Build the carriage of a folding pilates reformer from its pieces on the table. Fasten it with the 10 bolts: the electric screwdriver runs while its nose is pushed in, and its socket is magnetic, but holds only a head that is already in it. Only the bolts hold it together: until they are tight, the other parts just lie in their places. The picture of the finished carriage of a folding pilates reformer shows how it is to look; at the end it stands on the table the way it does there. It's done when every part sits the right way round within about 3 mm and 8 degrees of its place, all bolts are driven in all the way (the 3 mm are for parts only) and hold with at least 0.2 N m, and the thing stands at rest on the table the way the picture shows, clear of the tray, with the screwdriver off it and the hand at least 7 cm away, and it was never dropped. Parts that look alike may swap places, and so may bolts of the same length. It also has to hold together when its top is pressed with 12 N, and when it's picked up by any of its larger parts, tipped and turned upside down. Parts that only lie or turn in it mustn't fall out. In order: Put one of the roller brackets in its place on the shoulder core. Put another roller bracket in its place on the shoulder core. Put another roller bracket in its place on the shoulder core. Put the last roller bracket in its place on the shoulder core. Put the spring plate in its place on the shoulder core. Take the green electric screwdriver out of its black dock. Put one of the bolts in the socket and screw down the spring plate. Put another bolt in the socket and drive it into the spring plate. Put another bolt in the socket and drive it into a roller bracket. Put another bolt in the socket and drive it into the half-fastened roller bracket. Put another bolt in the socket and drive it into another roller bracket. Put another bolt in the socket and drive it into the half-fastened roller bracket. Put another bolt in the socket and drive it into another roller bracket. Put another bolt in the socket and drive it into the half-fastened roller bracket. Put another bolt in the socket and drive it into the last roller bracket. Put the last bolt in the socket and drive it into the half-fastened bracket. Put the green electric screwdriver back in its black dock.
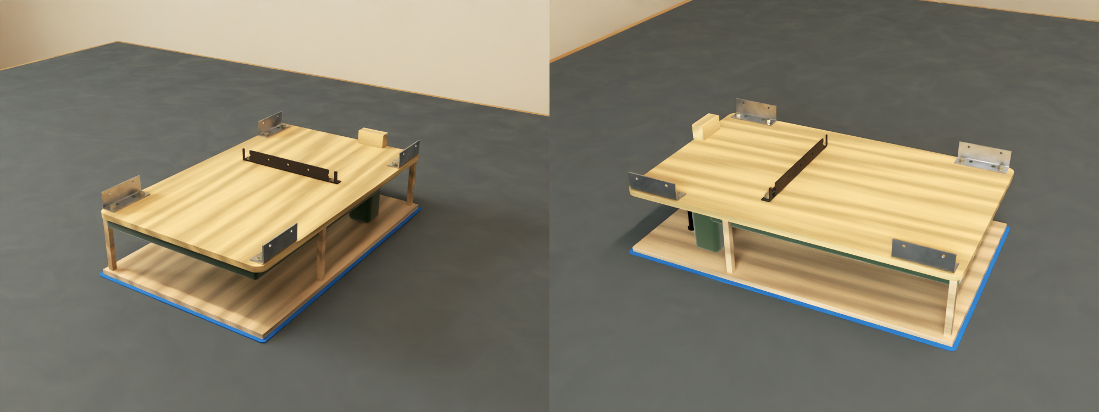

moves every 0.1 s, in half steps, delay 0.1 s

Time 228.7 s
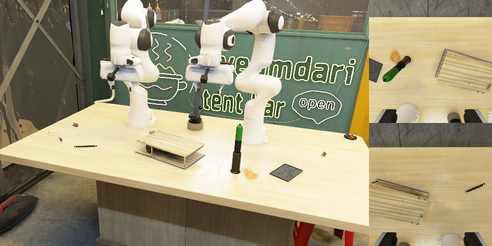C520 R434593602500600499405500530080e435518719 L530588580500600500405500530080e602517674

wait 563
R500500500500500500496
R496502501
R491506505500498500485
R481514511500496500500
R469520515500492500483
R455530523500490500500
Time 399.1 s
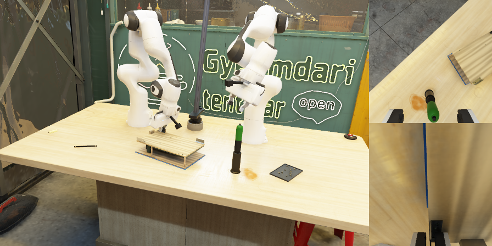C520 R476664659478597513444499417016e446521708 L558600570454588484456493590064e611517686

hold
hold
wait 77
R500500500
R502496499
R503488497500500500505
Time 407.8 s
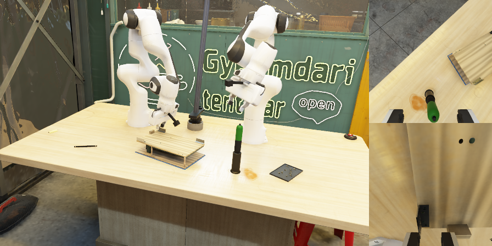C520 R472658655478597513444499417033e445519713 L558600570454588484456493590064e611517686

R428492454500500500513
R418500451
R412504451500502500509
R408506457
R405502462498500501505
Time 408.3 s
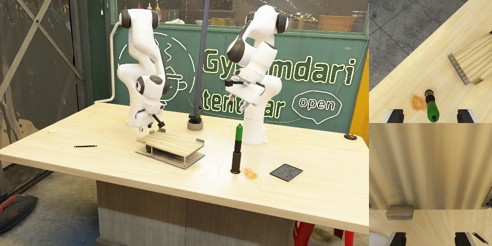C520 R452657643479597515443500417058e440520710 L558600570454588484456493590064e611517686

R401502472
R397502480
R395504487
R395504493
R394504500
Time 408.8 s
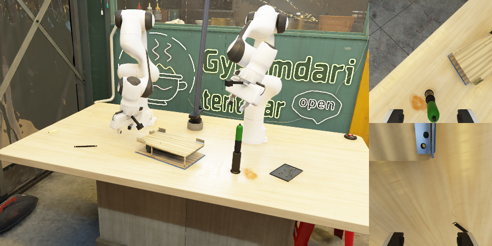C520 R425658637479597514444500417063e434520706 L558600570454588484456493590064e611517686

R393502503
R393504505
R393504505
R396502508501502502500
R398500511
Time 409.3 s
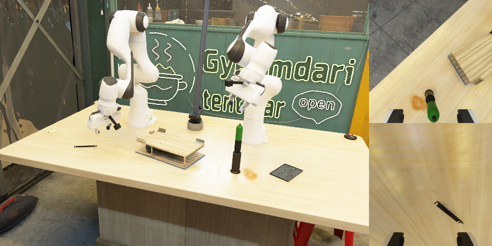C520 R396659637479597514444500417063e427522704 L558600570454588484456493590064e611517686

R403504520
R405508530
R407508542
R406506551
R410504556
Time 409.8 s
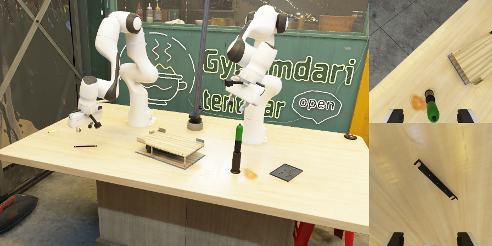C520 R371660645479597514444500417063e419523702 L558600570454588484456493590064e611517686

R413504559
R415504560
R414506563
R414506563
R414508563
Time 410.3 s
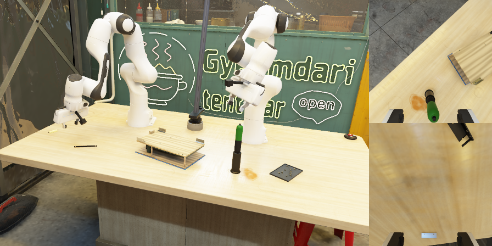C520 R350661659478597514444500417063e411525704 L558600570454588484456493590064e611517686

R414508563
R414506563500502500500
R418506561
R427510556
R438516546
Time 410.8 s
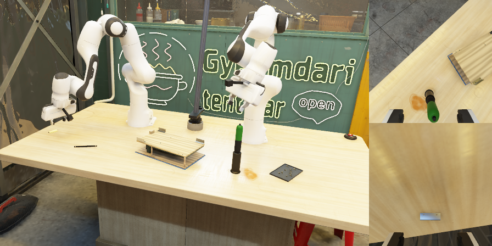C520 R325663677479597515443500418063e401528705 L558600570454588484456493590064e611517686

R451522535
R466524523
R480520516
R492516507
R498512501
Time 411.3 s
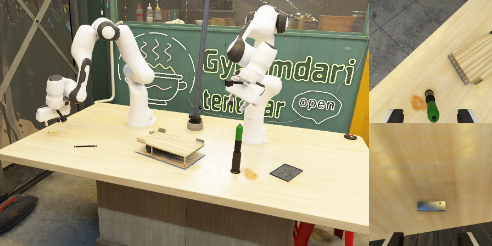C520 R315668685479597515443500418063e393533704 L558600570454588484456493590064e611517686

R499506498
hold
hold
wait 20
R500502500
R500506500
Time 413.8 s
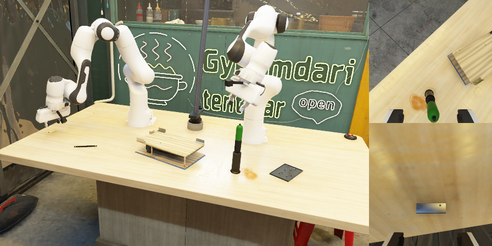C520 R315670685479597515443500418063e392534703 L558600570454588484456493590064e611517686

R498514501
R494524502
R492534503
R495534504
R495528504
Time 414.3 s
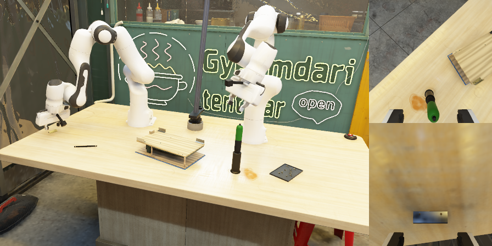C520 R313676685479597515443500418063e389538701 L558600570455588484456493590064e611517686

R495520504
R497518503
R496510501
R498506501
R498502501
